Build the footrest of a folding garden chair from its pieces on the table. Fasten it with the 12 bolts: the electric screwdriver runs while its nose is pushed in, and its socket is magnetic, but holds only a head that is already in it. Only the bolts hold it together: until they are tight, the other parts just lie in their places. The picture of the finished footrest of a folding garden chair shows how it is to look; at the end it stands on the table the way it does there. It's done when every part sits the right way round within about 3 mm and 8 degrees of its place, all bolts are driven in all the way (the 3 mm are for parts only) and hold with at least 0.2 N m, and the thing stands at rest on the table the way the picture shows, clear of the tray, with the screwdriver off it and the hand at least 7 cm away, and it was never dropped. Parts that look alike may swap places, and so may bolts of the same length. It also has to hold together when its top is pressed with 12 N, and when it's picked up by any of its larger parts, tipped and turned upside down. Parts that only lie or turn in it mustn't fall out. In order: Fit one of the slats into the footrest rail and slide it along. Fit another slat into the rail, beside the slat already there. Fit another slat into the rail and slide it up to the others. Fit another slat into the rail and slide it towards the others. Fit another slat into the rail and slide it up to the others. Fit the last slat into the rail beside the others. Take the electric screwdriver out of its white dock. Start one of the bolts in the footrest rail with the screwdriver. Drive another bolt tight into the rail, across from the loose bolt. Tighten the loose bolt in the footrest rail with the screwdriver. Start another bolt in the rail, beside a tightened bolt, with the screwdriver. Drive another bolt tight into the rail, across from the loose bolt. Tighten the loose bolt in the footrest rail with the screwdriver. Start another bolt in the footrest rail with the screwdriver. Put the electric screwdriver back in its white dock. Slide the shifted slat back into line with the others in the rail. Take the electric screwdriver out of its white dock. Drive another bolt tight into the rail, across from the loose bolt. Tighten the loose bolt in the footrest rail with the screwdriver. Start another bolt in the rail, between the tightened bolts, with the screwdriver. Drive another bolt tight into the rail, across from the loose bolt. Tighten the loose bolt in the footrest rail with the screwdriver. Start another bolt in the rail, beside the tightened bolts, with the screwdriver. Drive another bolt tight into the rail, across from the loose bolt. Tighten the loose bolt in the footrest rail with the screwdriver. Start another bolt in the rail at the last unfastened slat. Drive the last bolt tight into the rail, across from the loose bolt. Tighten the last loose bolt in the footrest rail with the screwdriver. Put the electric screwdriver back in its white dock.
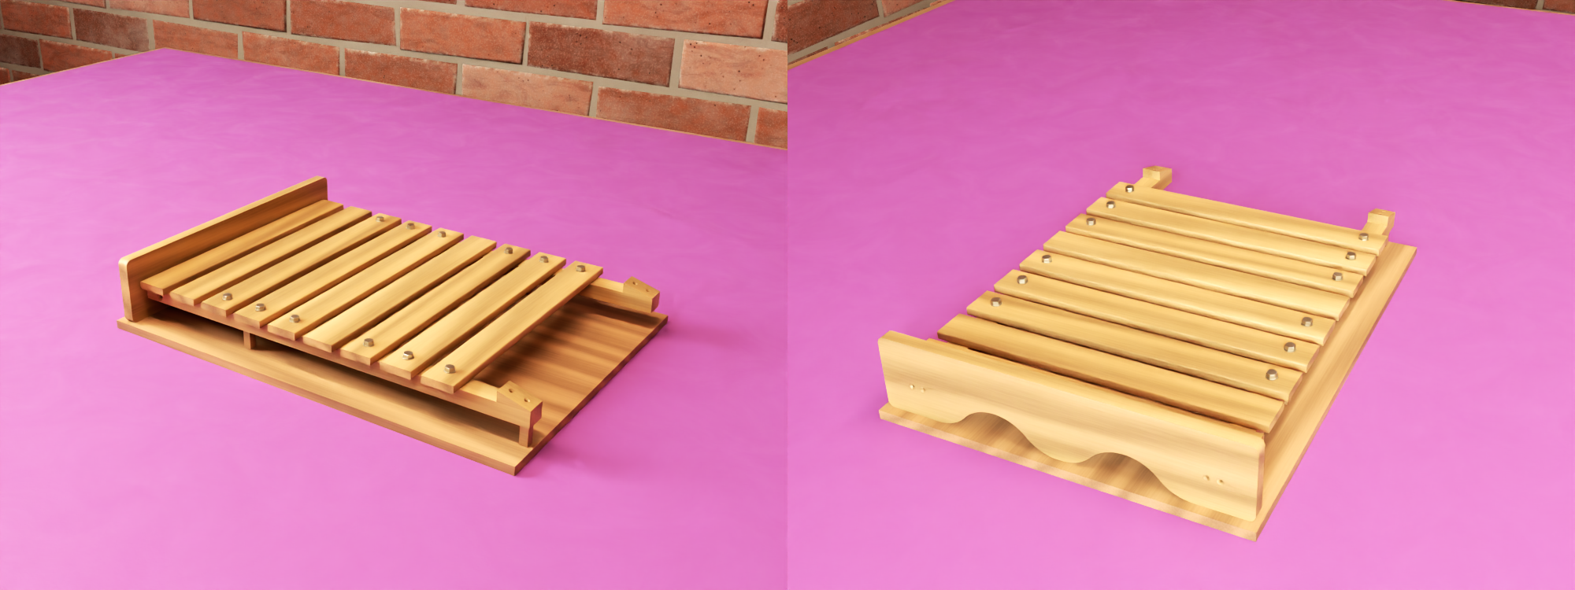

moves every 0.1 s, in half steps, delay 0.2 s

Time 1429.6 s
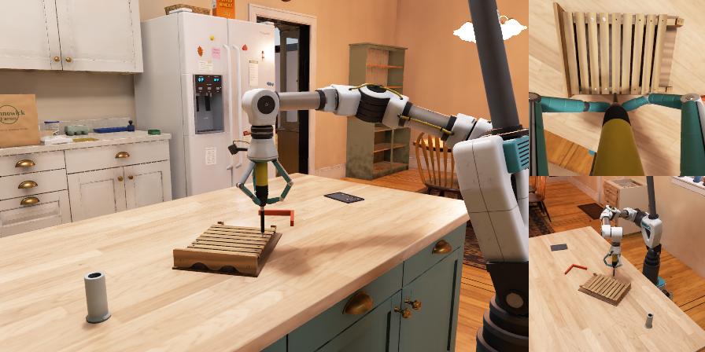C511 R497575520499600502569499573020t500483666i515507666m486507665e579502555

hold
R500500497
R500502497
R499506498
R499506498
R497506500
R497504500
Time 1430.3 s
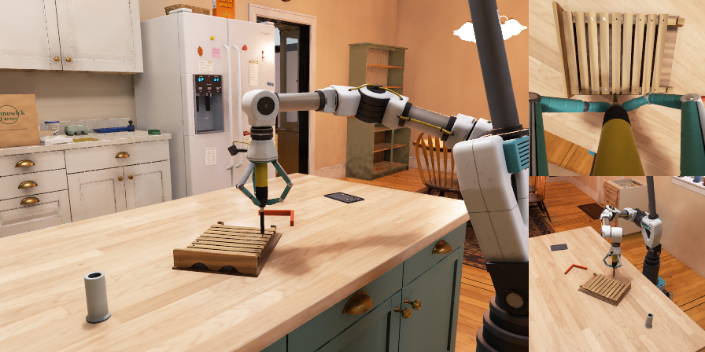C511 R496576520499600502569499573020t500483666i515507666m486507665e578503555

R497504500
R497506500
R497506500
R498504501
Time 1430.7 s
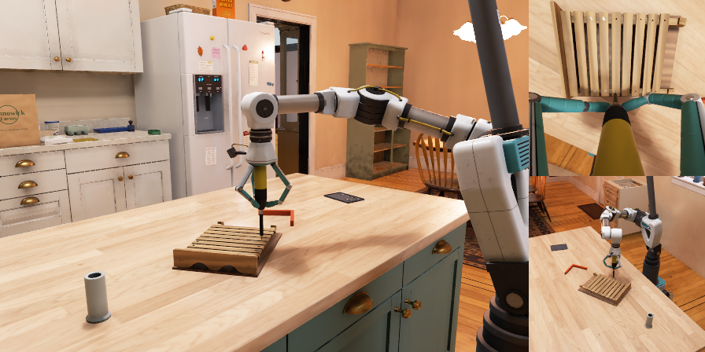C511 R496577520499600502569499573020t500483666i515507666m486507665e578504554

R500502500
R502500499
R502500499
R502500499
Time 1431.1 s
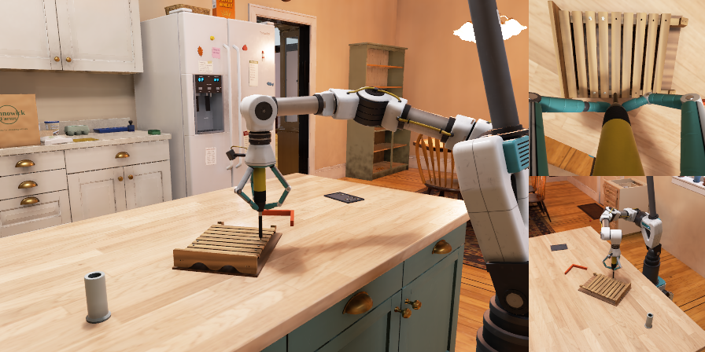C511 R495579521499600502569499573020t500483666i515507666m486507665e577505554

R502500499
R503500497
R503500497
R503502497
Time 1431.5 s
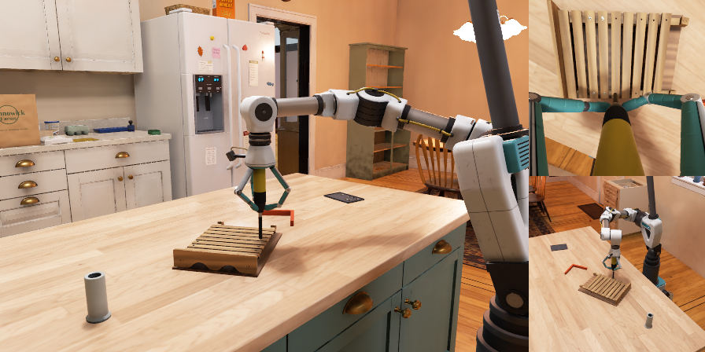C511 R495580521499600502569499573020t500483666i515507666m486507665e577505554

R502496499
hold
hold
hold
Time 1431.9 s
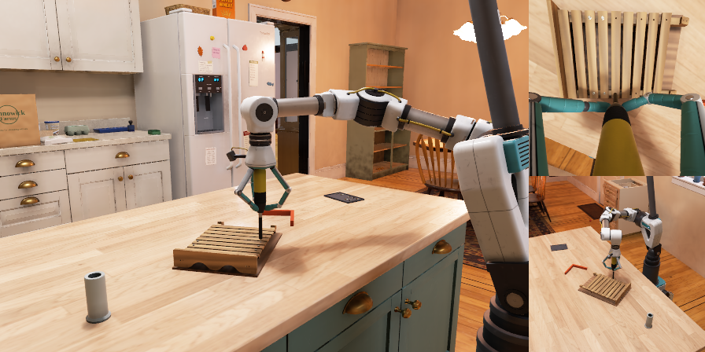C511 R495580521499600502569499573020t500483666i515507666m486507665e578505555

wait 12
R502498499
R503498500
hold
R503498500
R503498500
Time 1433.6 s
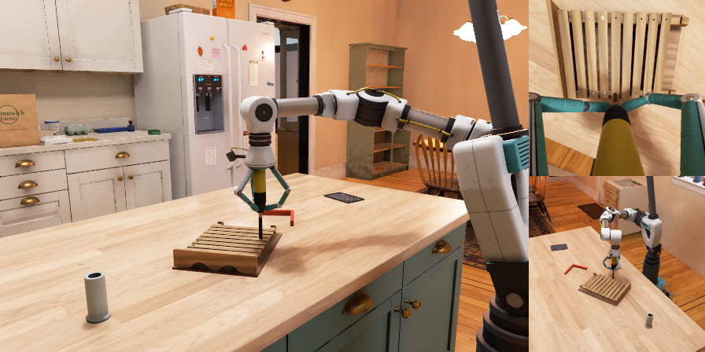C511 R495580521499600502569499573020t500483666i515507666m486507665e578505555

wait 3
R502498496
hold
R501498494
hold
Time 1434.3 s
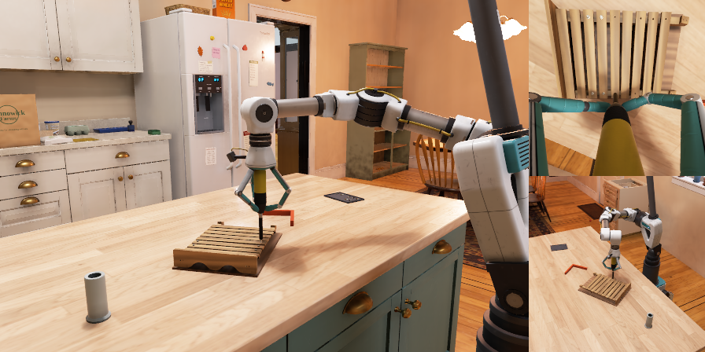C511 R495580521499600502569499573020t500483666i515507666m486507665e578506555

hold
hold
R502496499
hold
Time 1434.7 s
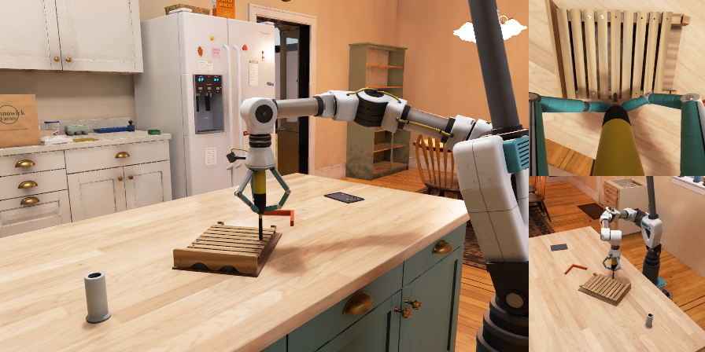C511 R495580521499600502569499573020t500483666i515507666m486507665e577506555

hold
hold
hold
R502498496
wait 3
R502498499
hold
R502500499
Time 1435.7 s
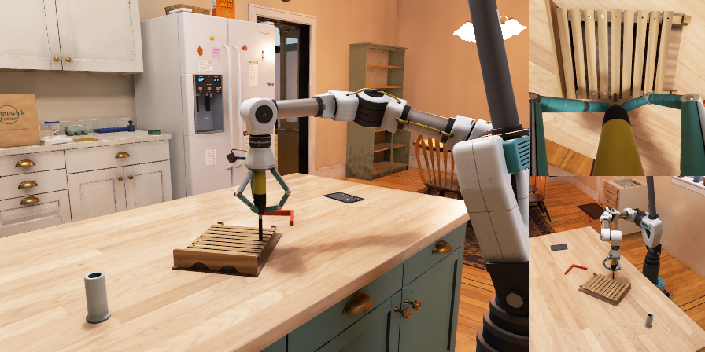C511 R495581520499600502569499573020t500483666i515507666m486507665e577506555

hold
hold
hold
hold
hold
hold
hold
hold
Rt500523484
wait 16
R502500499
R502502499
hold
R502504499
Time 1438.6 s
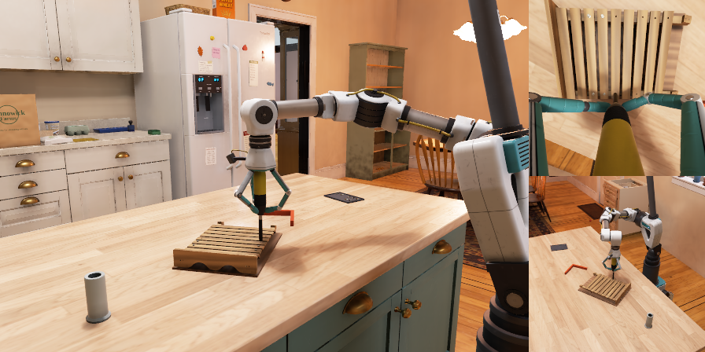C511 R495581521499600502569499573020t500483666i515507666m486507665e577506555

hold
R500504497
R500504497
hold
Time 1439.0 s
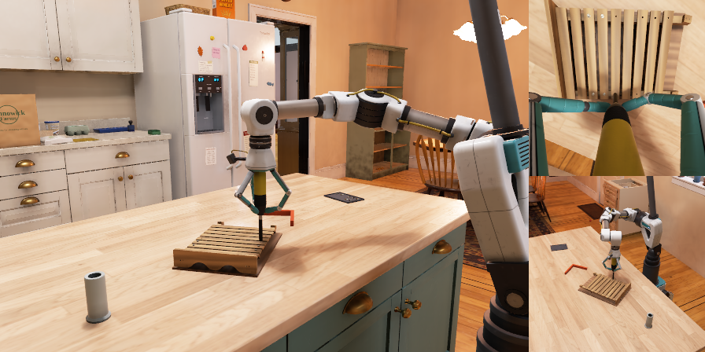C511 R495582520499600502569499573020t500483666i515507666m486507665e577506555

R502504499
Rt500522485
R502506499
hold
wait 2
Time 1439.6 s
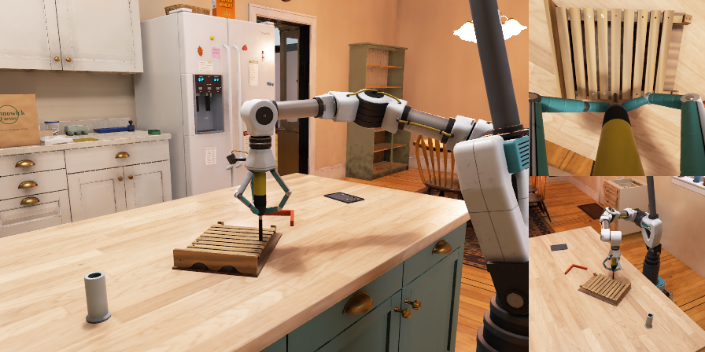C511 R495582521499600502569499573020t500483666i515507666m486507665e577506555

hold
hold
R502504496
hold
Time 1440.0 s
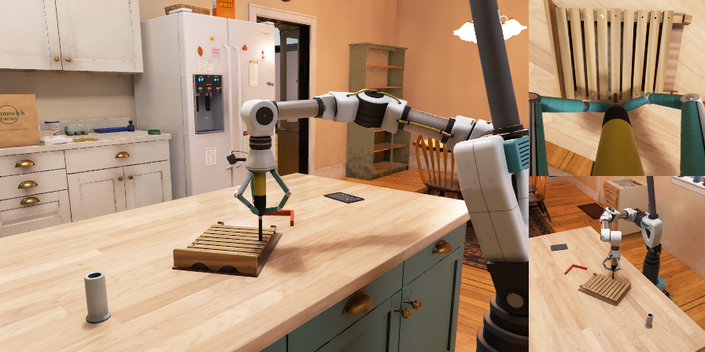C511 R495582521499600502569499573020t500483666i515507666m486507665e577507555

hold
hold
Re494532508
R502502496
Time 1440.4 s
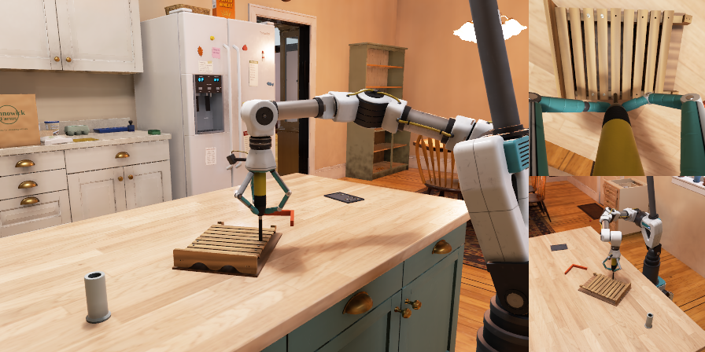C511 R495582521499600502569499573020t500483666i515507666m486507665e577507555

R500498497
R500492497
hold
hold
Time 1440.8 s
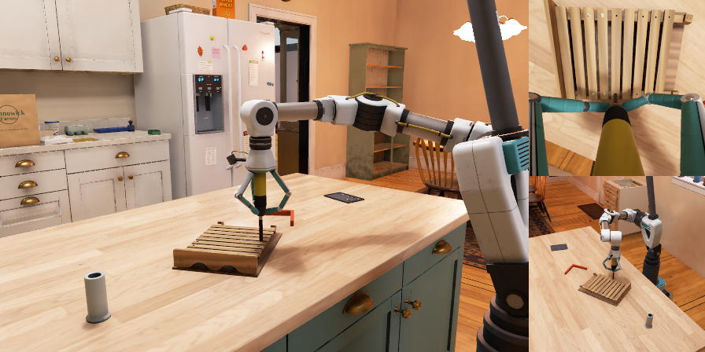C511 R495582521499600502569499573020t500483666i515507666m486507665e577509556

hold
hold
hold
hold
hold
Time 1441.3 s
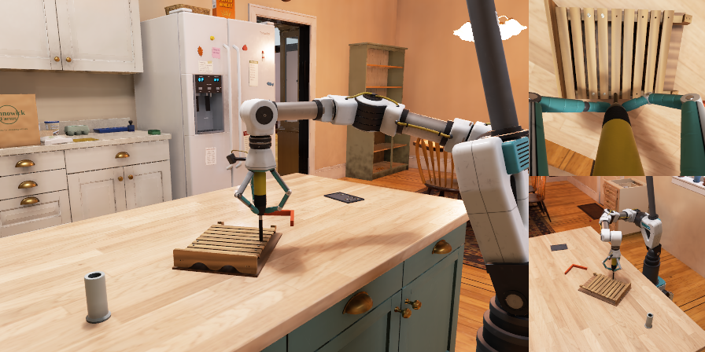C511 R495581520499600502569499573020t500483666i515507666m486507665e577509556

R502496496501500502500
R506496492508500506500
R510496487515498511500
R513498484520500515500
R513498481520500515500
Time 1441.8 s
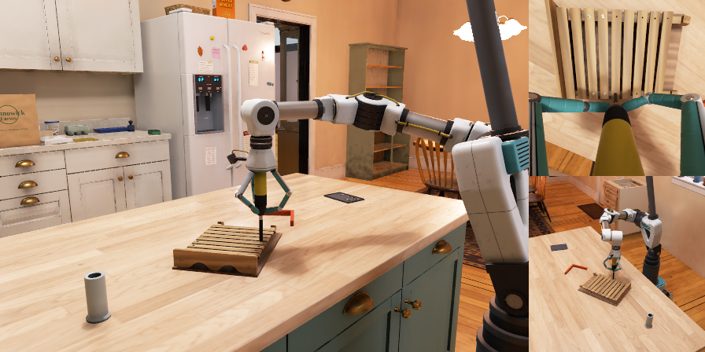C511 R496581520498600505569498573020t500483666i515507666m486507665e577509556

R512498483521500516500
R512500483521500516500
R513502481523500515500
R513502481523500515500
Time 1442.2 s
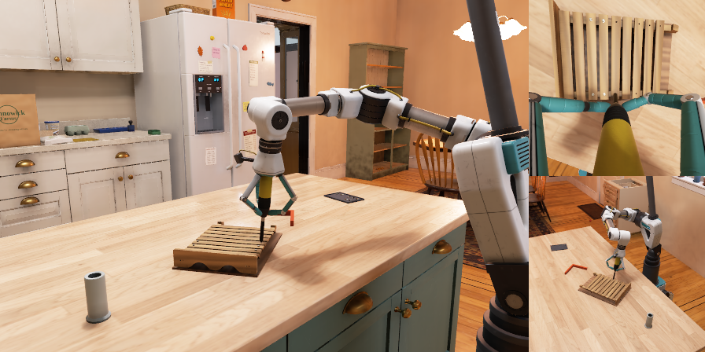C511 R497581518489598517569496572020t500483666i515507666m486507665e579503555

R512504480523500515500
R512504483521500516500
R512504483521500516500
R511504485520500515500
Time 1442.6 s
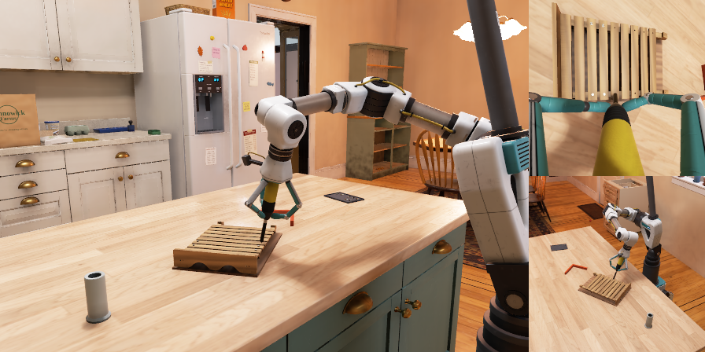C511 R498582516480594529569492572020t500483666i514507666m486507665e579498552

R507500489516500510500
R506494492
R506486495
R513482494
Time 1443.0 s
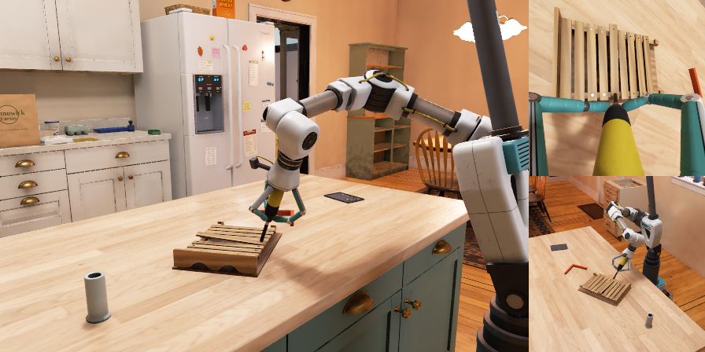C511 R499582515473588540570490571020t500483666i515507666m486507665e579494546

R519478492
R521478491
R515482493
hold
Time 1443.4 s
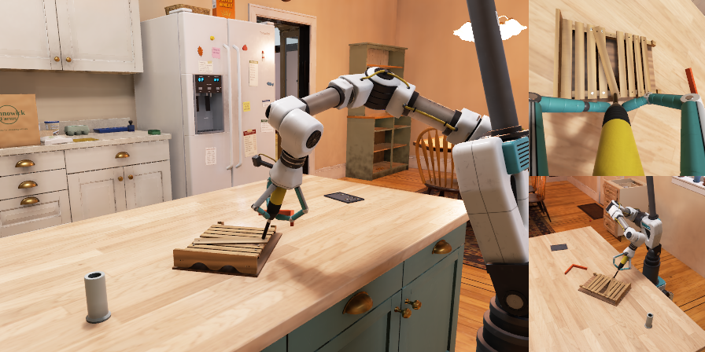C511 R501580514473588540570490571020t500483666i515507666m486507665e580492546

hold
hold
hold
hold
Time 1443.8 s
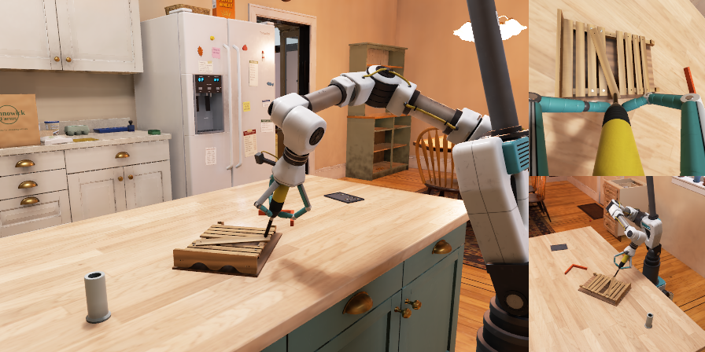C511 R502579513473588540570489571020t500483666i515507666m486507665e580491547

hold
hold
hold
hold
hold
hold
hold
hold
hold
hold
hold
hold
hold
hold
hold
hold
hold
hold
hold
hold
hold
hold
hold
hold
hold
hold
hold
hold
hold
hold
hold
hold
hold
hold
hold
hold
hold
hold
hold
hold
hold
Ri475481478
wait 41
R501496502496500498500m519490486
R500496503493500495500
R499496506489500493500
R498496507489500493500
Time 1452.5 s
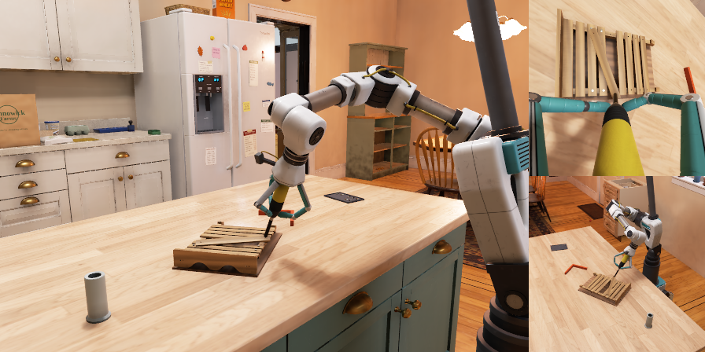C511 R502579513474588539570490571020t500483666i515507666m486507665e581491548

R498494507489500493500
R497494505489500493500
R497496505489500493500
R497498505489500493500
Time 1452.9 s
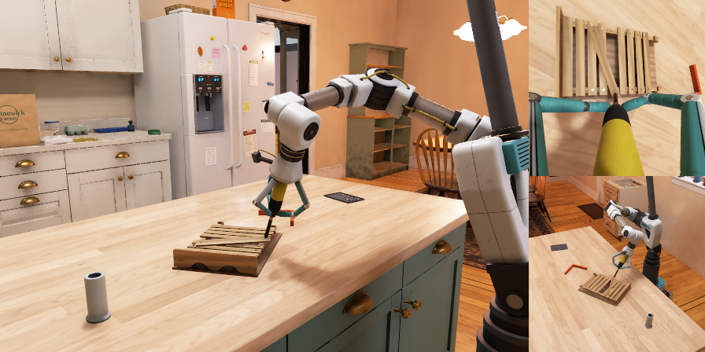C511 R502579514477591534570491571020t500483666i515507666m486507665e581493550

R497496505489500493500
R498496504489500493500
R498496504491500492500
R497496505492500494500
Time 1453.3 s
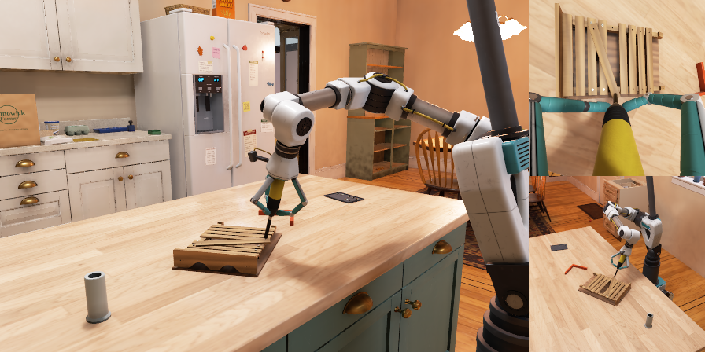C511 R501579515481594528569493572020t500483666i515507666m486507665e581496553

R497496505492500494500
R498496507489500493500
R498496507489500493500
R498496507489500493500
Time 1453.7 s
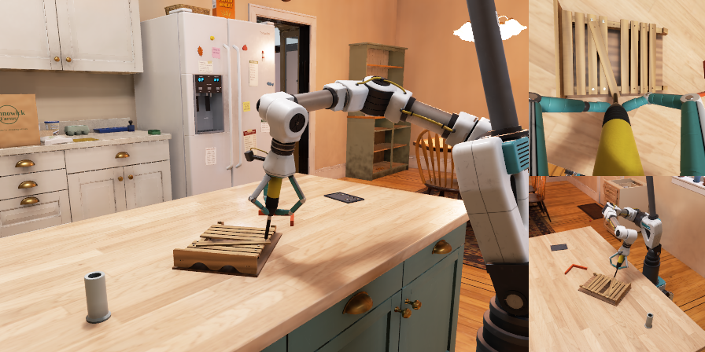C511 R501579516485596523569494572020t500483666i515507666m486507665e580498555

R497496505491500495500
R497496505491500495500
R497496505492500494500
R497496505492500494500m519489486
